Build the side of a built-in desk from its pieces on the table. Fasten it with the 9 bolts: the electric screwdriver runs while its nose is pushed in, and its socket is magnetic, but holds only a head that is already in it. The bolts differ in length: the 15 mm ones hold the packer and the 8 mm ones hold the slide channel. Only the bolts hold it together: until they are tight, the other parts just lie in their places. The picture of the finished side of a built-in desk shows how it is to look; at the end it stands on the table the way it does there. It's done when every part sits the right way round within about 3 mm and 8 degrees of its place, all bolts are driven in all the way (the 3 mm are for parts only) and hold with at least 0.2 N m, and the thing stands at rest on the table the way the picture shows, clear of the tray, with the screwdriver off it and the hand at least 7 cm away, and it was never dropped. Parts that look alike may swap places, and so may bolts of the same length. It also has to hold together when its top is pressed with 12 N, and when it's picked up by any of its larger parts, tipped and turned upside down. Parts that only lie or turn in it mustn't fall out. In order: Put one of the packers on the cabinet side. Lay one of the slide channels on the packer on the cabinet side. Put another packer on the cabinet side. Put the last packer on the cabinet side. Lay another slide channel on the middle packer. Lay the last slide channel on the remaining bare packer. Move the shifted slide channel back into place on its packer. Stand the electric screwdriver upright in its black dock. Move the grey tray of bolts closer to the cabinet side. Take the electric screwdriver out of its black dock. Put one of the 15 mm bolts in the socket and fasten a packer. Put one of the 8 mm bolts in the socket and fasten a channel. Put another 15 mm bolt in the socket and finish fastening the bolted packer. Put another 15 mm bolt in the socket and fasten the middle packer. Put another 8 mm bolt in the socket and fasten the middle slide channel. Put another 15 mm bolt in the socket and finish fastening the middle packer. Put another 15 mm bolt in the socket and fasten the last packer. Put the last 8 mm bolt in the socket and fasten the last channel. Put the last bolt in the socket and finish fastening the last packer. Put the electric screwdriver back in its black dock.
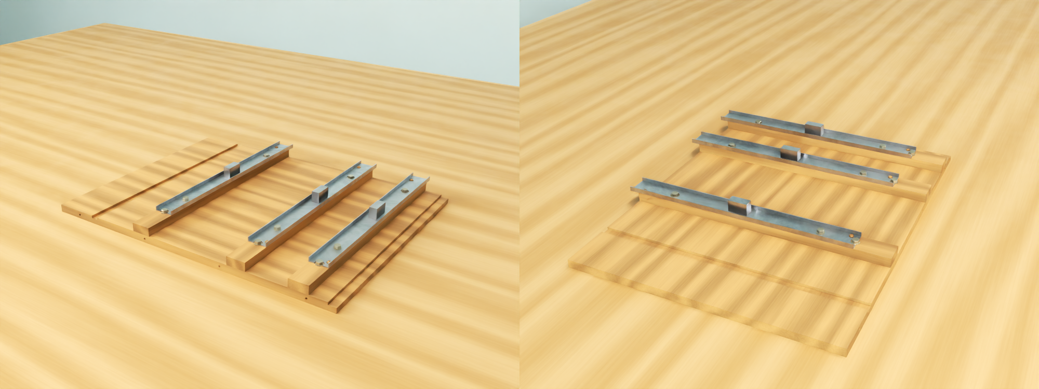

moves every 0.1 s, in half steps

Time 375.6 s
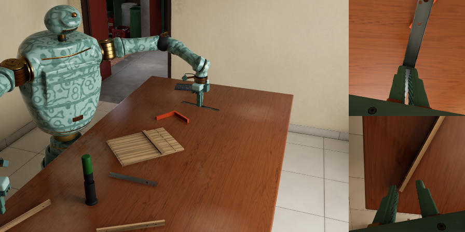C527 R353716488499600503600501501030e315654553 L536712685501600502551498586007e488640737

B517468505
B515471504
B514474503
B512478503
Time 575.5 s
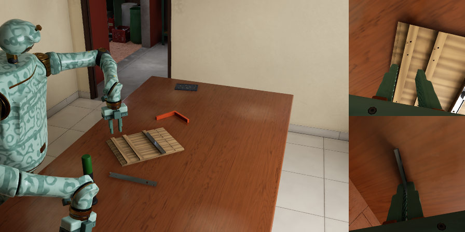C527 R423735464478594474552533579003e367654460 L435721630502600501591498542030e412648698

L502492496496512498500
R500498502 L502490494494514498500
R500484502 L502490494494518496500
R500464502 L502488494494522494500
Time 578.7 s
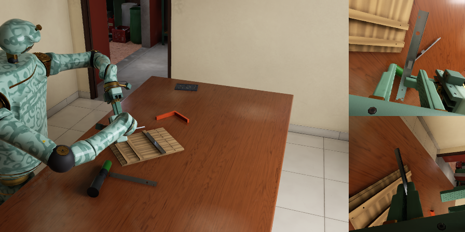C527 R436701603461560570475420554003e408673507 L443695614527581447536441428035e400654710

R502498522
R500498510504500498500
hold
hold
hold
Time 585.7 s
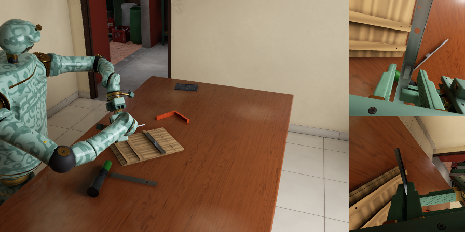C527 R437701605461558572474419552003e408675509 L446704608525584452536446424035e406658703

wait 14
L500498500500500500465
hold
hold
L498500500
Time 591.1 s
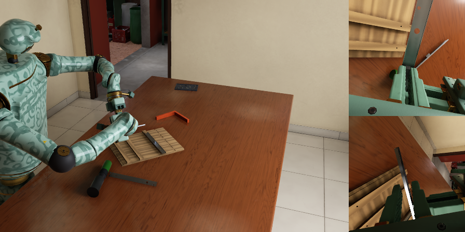C527 R437700603461558572474419552017e408674508 L446704608524584452536446424007e406658703

R514474468 L506502502512518494500
R519468460 L510504504518530490500
R523466456 L514506506524542486500
R515476460494500496500 L518508506530554486500
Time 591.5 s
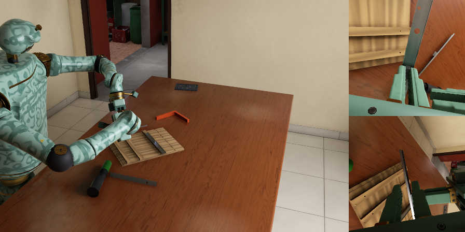C527 R441695596461558572474419552017e408670504 L448705609521588457519453414007e409657700

R502492466486500494500 L520510508532560486500
R495502460476498490500e500464474 L520508508532562488500
R493504448468498484500 L518508510530564490500
R493506436460500479500 L518508508530564494500
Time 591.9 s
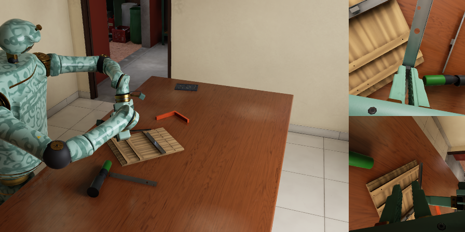C527 R441694586466572561468430564017e407663498 L452708611512595472469477408007e415654692

R491506430458500479500 L518510508528564496500
R493506426456500479500 L520508508526566498500
R493506426454500479500 L520506508524564500500
R493504426456500479500 L516506508522558502500
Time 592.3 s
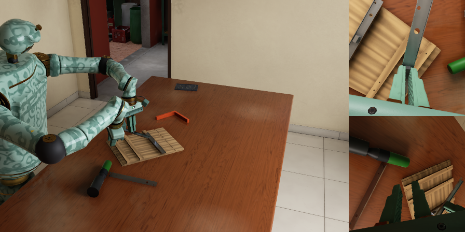C527 R440695571479591535460460582017e406653491 L456711613503599488428494430007e419654684

R493502426456498479500 L514510506518550504500
R495502434460498481500 L510514504512538504500
R495502444466500484500 L506518504508526502500
R495500456472500488500 L502512502504514500500
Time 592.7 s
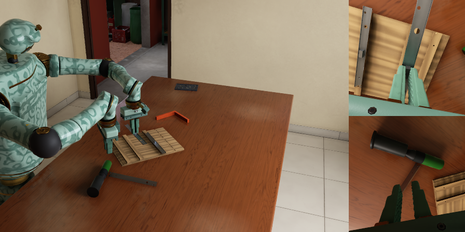C527 R438696557493599508456490589017e404646487 L458714614499600498411498454007e421655678

R494498466478500492500 L500504500502506500500
R496498480488500494500 L500498500
hold
hold
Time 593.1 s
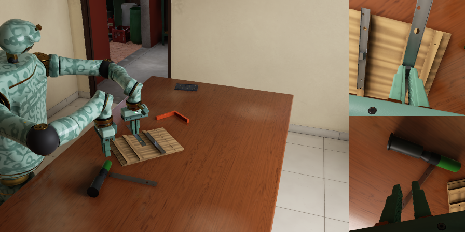C527 R438696553498600498456501590017e403643487 L458714615498600499410498457007e421655677

hold
hold
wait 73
L496508506e498498506
L492520512
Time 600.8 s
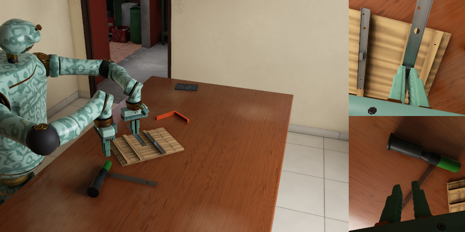C527 R438696553498600498456501590017e404643487 L458715615498600498410498457007e421655678

L492532516
L492540516
L494538512
L494534510
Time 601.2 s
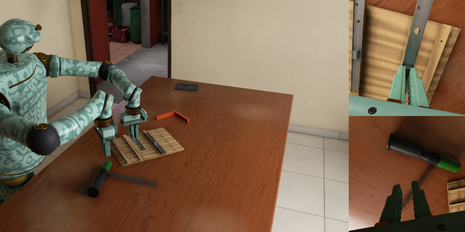C527 R438696553498600498456501590017e404643487 L457723618498600499410498457007e419660680

L494528510
L494526508
L496524506
L496522504
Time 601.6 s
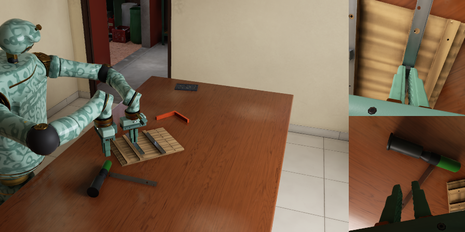C527 R438696553498600498456501590017e404643487 L456729620498600498410498457007e418663682

L498518504
L498516504
L498514502
L498512500
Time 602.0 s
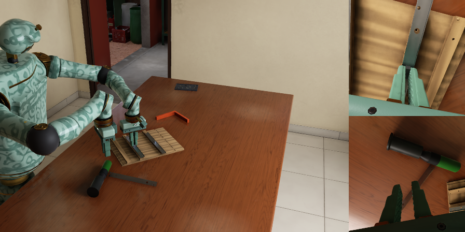C527 R438696553498600498456501590017e404643487 L455733620498600498410498457007e417666682

L498508500
L498504500
hold
L500500500
hold
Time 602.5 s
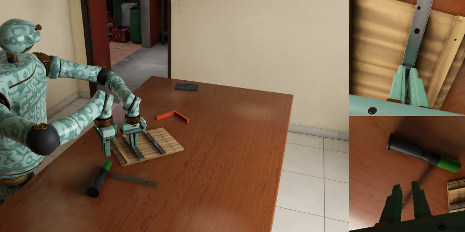C527 R438696553498600498456501590017e404643487 L455735620498600498410498457007e417666682

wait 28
L498500500
L498502500
L498504500
L498504500
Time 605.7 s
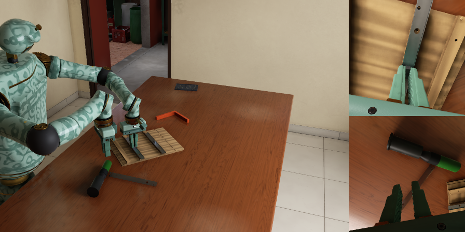C527 R438696553498600498456501590017e404643487 L455735620498600498410498457007e417667681

L498504500
L498506502
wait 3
L498504500
hold
L498504498
L500506498
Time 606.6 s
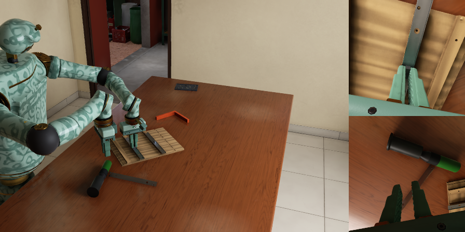C527 R438696553498600498456501590017e404643487 L455735620499600499410498457007e417667681

L500504500
hold
L500504502
hold
hold
hold
L500506500
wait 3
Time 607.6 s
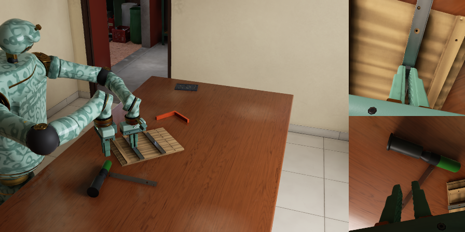C527 R437696553498600498456501590017e404643487 L455735620498600498410498457007e417667681

Le490524500
hold
hold
hold
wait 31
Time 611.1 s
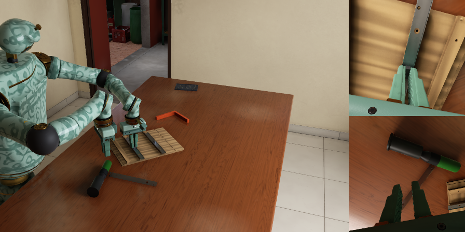C527 R437696553498600498456501590017e403643487 L455735620499600499410498457007e416670681

L498504500498500500514
L498502500498500500512
L500498500
L500494500
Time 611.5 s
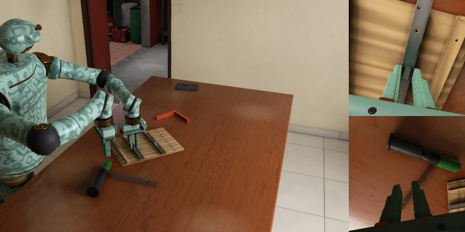C527 R438696553498600498456501590017e403643487 L455736620498600498410498457019e416670681

L500490500
L500476500
L500458500
L498440500
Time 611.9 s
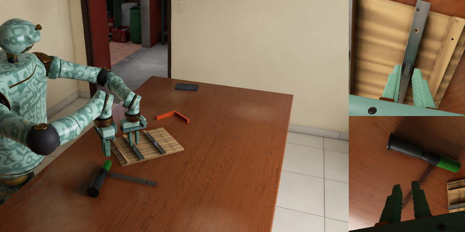C527 R438696553498600498456501590017e403643487 L456731620499600498410498457019e417667682

L498434500
L498440500
L498454500
L498474500
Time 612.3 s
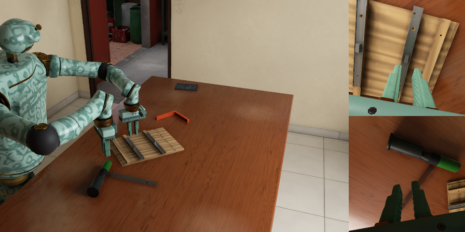C527 R438696553498600498456501590017e403643487 L455718620499600498410498457019e418660683

hold
hold
L500500500
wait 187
R500500500 L496498502
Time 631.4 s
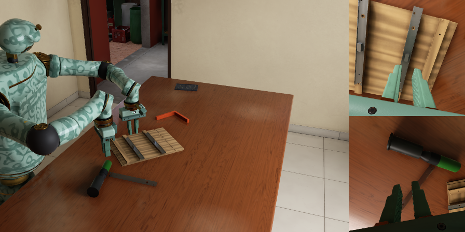C527 R438696553498600498456501590017e403643487 L455717620498600498410498457019e418659683

R504506508496508502500 L486498508
R510514516492518504500 L472500518
R518522528486530504500 L456502531
R523528536482540502500 L441500543
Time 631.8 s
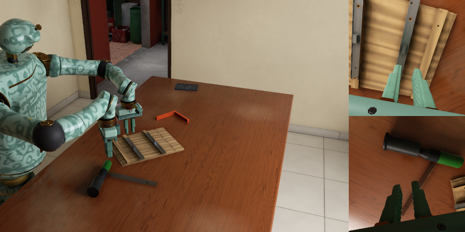C527 R440700556495600493467505594017e408642493 L450718624499600498410498457019e416659689

R527532544478548500500 L429498549
R529536548476554498500 L425498549
R529538550476554496500 L431498543
R527538548476550496500 L439498537
